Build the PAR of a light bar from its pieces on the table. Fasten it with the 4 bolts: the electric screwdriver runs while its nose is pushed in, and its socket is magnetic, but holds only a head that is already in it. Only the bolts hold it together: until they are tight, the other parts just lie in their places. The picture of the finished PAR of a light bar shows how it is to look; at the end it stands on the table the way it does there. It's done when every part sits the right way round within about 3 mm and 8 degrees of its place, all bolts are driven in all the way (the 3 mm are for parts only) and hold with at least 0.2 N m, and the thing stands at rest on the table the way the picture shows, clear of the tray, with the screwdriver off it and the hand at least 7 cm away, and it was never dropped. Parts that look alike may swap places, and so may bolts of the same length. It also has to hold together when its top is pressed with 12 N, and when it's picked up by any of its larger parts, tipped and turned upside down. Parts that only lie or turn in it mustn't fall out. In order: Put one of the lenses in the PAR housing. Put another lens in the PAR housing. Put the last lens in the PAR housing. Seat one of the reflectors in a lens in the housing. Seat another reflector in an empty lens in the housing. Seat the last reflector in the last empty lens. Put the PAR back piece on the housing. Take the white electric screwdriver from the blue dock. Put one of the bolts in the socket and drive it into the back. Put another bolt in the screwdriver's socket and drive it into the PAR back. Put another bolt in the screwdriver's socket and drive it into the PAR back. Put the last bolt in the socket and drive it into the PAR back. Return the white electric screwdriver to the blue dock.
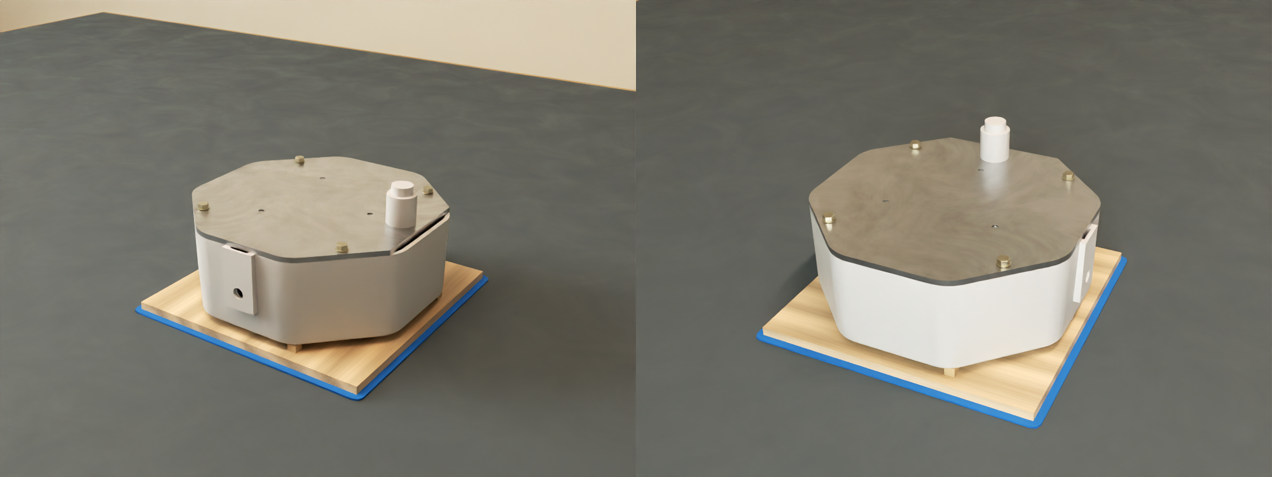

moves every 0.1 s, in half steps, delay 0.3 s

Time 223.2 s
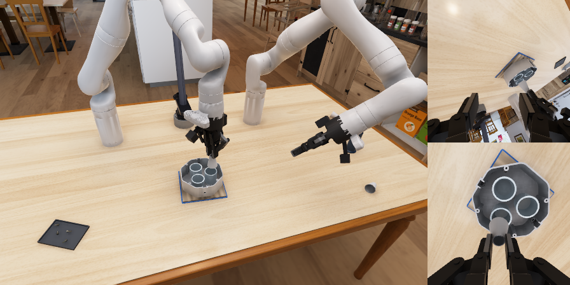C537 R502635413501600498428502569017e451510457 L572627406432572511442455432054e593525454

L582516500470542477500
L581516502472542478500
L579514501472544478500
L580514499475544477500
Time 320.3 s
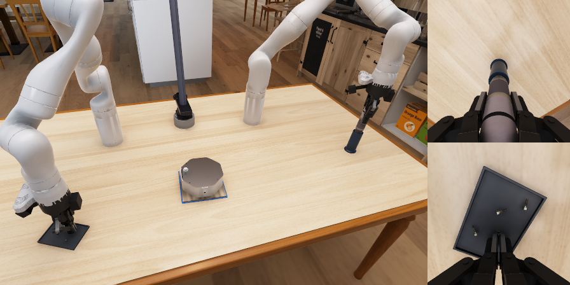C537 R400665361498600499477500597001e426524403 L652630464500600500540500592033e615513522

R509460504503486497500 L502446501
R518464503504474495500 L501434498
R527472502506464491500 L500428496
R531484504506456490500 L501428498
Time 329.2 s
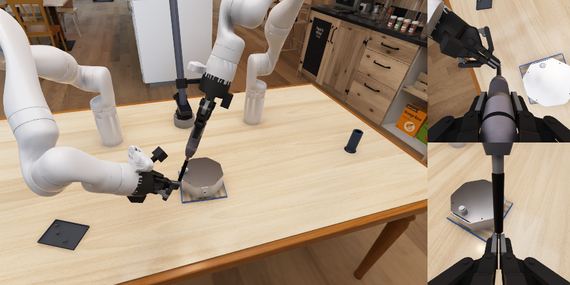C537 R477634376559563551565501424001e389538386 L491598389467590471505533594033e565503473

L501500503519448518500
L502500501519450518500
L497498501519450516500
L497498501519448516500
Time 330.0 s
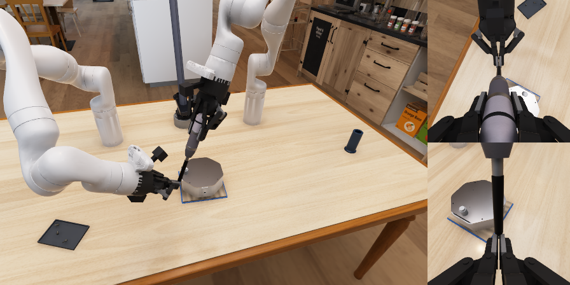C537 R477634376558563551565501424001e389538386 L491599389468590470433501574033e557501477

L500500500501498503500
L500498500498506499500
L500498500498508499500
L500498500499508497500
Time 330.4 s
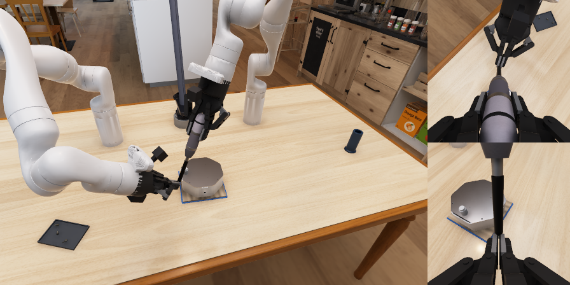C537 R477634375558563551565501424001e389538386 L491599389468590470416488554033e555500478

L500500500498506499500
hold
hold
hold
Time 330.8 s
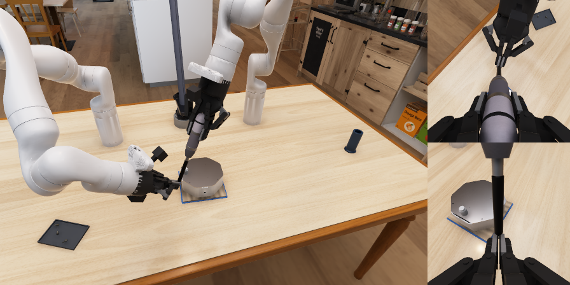C537 R477634376559563551565501424001e389538386 L491599389468590471419490557033e556501478

hold
hold
hold
hold
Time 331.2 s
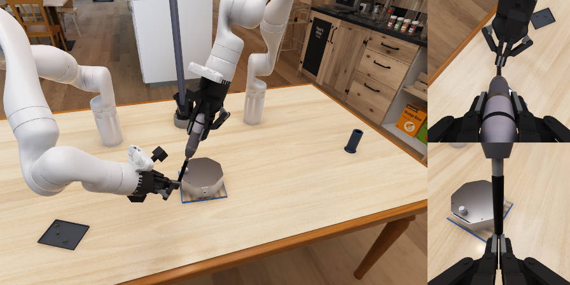C537 R477634376559563551565501424001e389538386 L491599389468590470419490559033e556501478

hold
hold
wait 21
R500502500500500500514
R500502500500500500509
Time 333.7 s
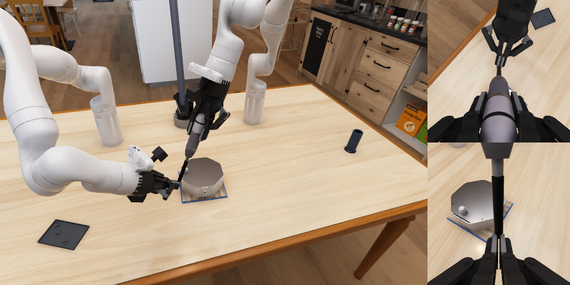C537 R477634376559563551565501424001e389538386 L491599389468590470419490559033e556500478

hold
R500500500
hold
hold
R498498499 L500496500
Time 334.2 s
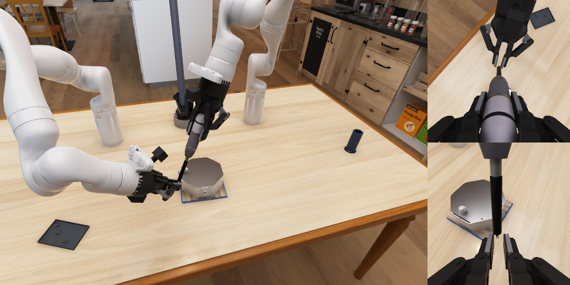C537 R477634376559563551565501424015e389538386 L491599389468590471420490559033e556501478

R493494495 L501490503
R487490490 L507484505501500498500
R473482481501502503500 L519482512505500493500
R460476476502506507500 L531490521511500487500
R449482476503512514500 L538506528520500478500
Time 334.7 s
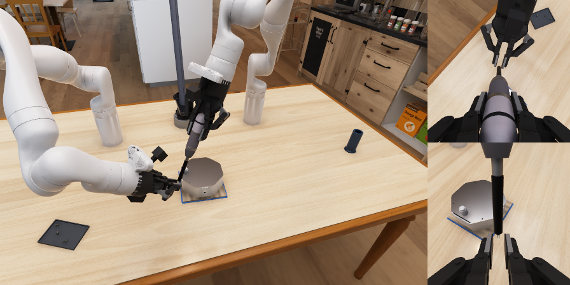C537 R477633375559563551565501424015e388538386 L491598389468590471420490559033e556500478

R444494484506516522494 L545520533527500470500
R434508487509524532500 L550532532530500467500
R427514488509532538500 L548536530528500468500
R424520491508536540500 L537542525521500474500
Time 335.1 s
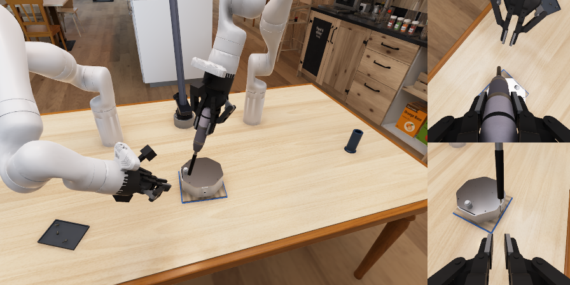C537 R469629371558565549562505421015e386534388 L497597393476594478419493558033e555500478

R424520491506538539500 L523542518513500484500
R423520487506538539500 L512538507507500492500
R422522486505540536500 L504530501
R422520486503540536500 L499522502
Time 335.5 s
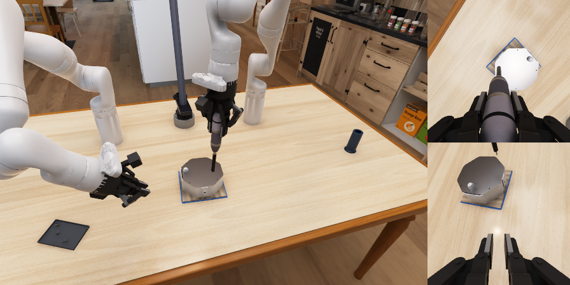C537 R454632369550575543540523411015e386527394 L506604399497600496418499557033e549505469

R420518490501542535500 L499510502
R422520491499542534500e524470531 L503502499
R420524490498544532500
R422522491496544531500
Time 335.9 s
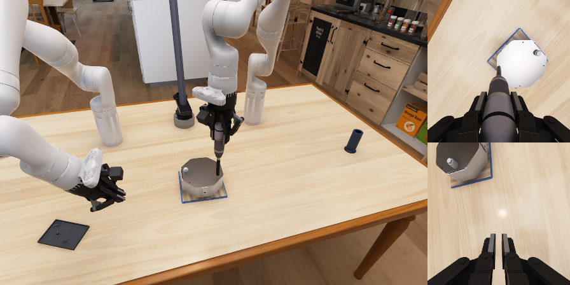C537 R437637366540586533505533406008e388520401 L508611401500600500418500557033e548507465

R422522491496546531500
R425520490495546528500
R420520490493546528500
R423518489490546526500
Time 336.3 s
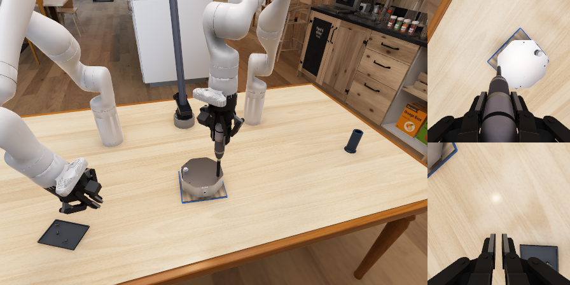C537 R420641364528593522468530410008e391515407 L508611400500600499418500557033e548507465

R423522489489546523500
R431528490489542522500
R441530492491538518500
R457538496490530513500
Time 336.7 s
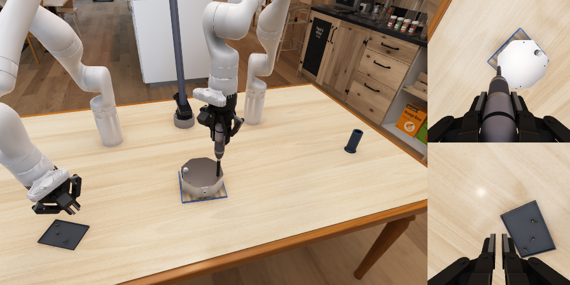C537 R404645362515598510435518426008e395512410 L508611400500600499418500557033e548507465

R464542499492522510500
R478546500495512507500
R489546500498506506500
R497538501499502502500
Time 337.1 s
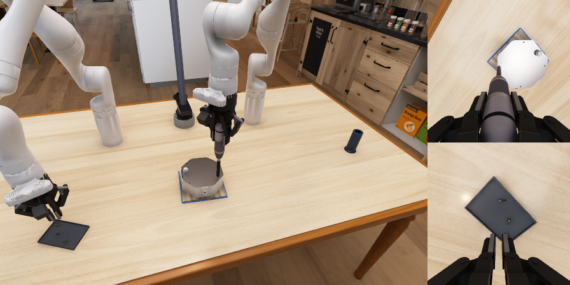C537 R391652360504600501416504446008e397512410 L508611400500600499418500557033e548507466

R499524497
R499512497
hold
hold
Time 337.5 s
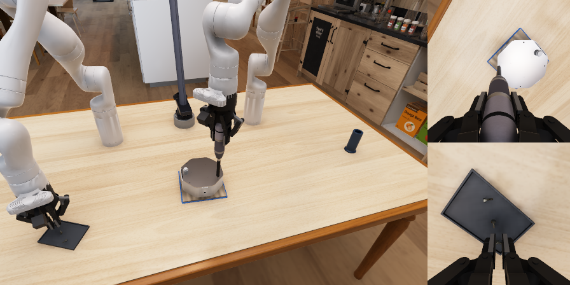C537 R388661361501600499413500451008e398516405 L508611400500600499418500557033e548507466

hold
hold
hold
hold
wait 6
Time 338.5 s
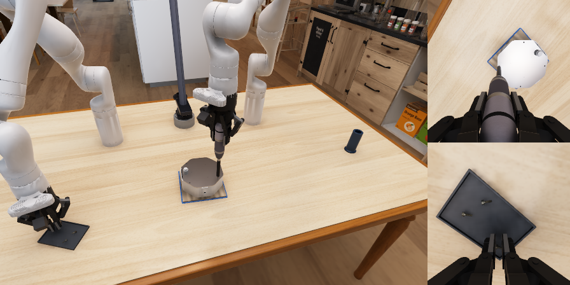C537 R388662360501600498413500451008e398517404 L508611400500600499418500557033e548507466

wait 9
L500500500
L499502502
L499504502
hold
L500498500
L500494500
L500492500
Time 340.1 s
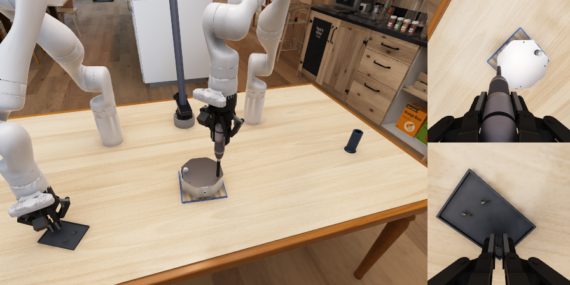C537 R388662360501600498413500451008e398517404 L508612401500600499418500557033e548507465

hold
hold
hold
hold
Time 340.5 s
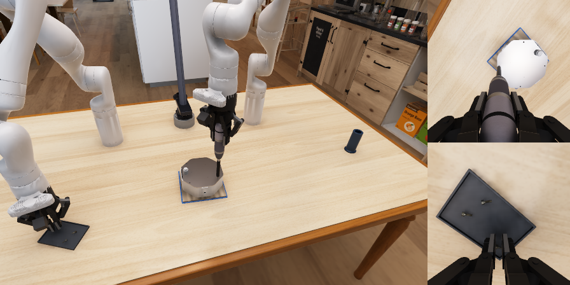C537 R388662360501600498413500451008e398517404 L508612401500600499418500557033e548507466

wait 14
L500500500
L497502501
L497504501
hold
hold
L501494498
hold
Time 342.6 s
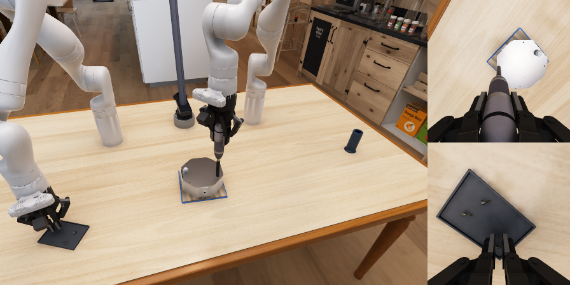C537 R388662360501600498413500451008e398517404 L508612401500600499418500557033e548507466

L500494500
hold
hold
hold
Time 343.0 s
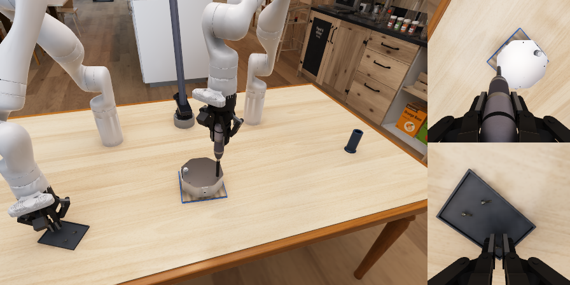C537 R388662360501600498413500451008e398517404 L508612401500600499418500557033e548507465

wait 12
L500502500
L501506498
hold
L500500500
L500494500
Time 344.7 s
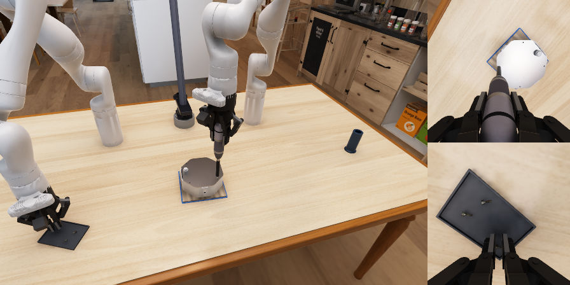C537 R388662360501600498413500451008e398517404 L508612401500600499418500557033e548507466

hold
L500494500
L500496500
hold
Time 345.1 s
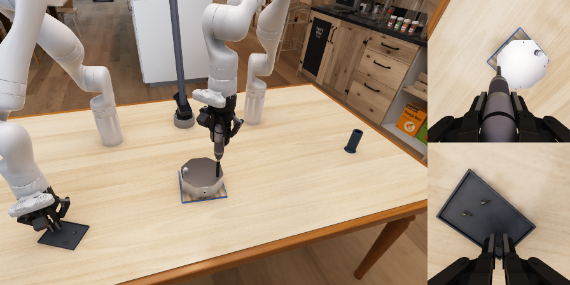C537 R388662360501600498413500451008e398517404 L508612401500600499418500557033e548507465

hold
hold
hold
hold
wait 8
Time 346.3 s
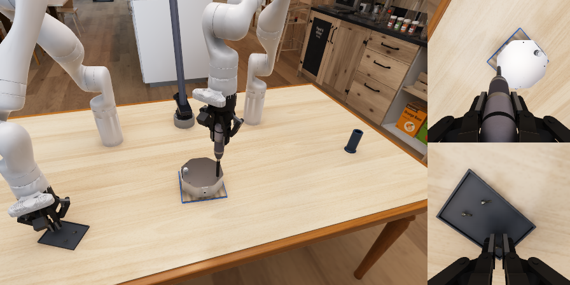C537 R388662360501600498413500451008e398517404 L508612401500600499418500557033e548507465

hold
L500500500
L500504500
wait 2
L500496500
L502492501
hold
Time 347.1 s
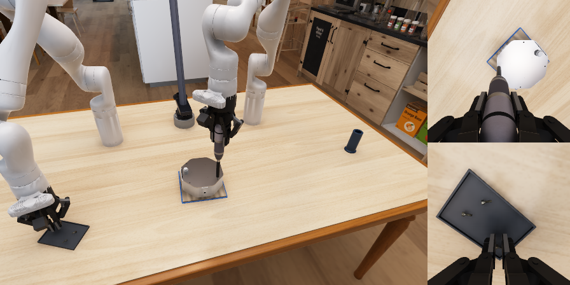C537 R388662360501600498413500451008e398517404 L508613401500600499418500557033e548507465

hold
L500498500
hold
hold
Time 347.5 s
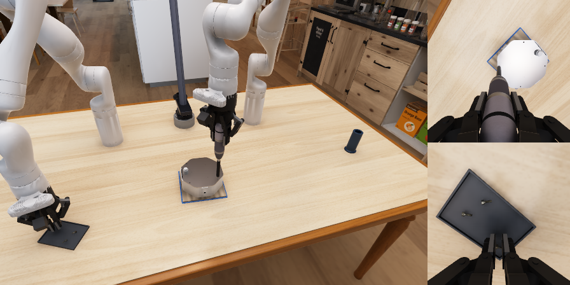C537 R388662360501600498413500451008e398517404 L508612401500600499418500557033e548507466

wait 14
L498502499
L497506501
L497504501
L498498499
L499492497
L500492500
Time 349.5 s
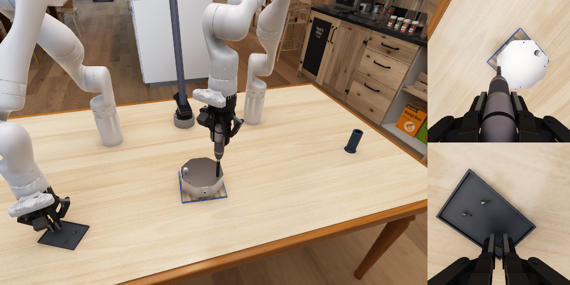C537 R388662360501600498413500451008e398517404 L508613401500600499418500557033e548507465

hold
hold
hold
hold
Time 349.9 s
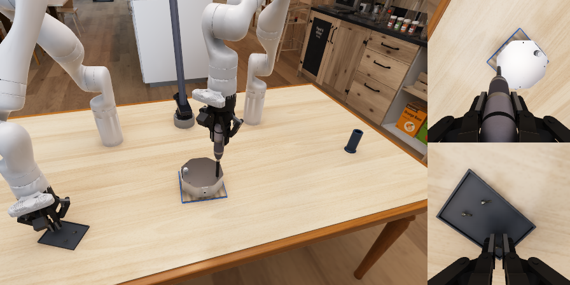C537 R388662360501600498413500451008e398517404 L508612401500600499418500557033e548507465

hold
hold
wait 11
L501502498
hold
